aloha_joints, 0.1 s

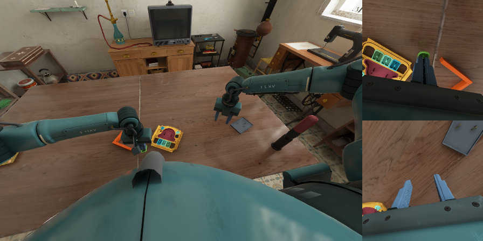R joints 94 53 -121 96 -90 62 74, 460 -304 88, -1 0 -100, -53 -85 0, 48. L joints 72 34 -98 106 -110 78 -112, 394 109 64, 0 1 -100, 13 99 1, 2. Torso joints 416. Base. Camera 104 -15 578, 62 -12 -77, -20 -98 0
[1.248, 0.588, -1.704, 1.853, -1.927, 1.360, -1.956, 0.02, 1.645, 0.929, -2.113, 1.670, -1.569, 1.090, 1.288, 0.44, 0.416, 0.000, 0.000, 0.000]

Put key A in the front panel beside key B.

[1.252, 0.438, -1.707, 1.771, -1.923, 1.365, -2.038, 0.00, 1.645, 0.929, -2.113, 1.669, -1.567, 1.091, 1.287, 0.44, 0.416, 0.000, 0.000, 0.000]
